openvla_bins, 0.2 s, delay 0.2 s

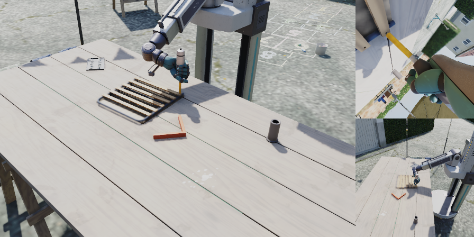R 34 -175 1543, 36 62 -70, 89 -1 45, 0, tips 36 65 102, 19 31 74, 5 29 74, -8 25 73, -21 28 73. Base. Camera 853, 1 -83 -56

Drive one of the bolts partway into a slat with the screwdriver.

130 128 128 128 128 128 0 128 128 128 128 128 128 128 128 128 128 128 128 128 128 128 128 128 128
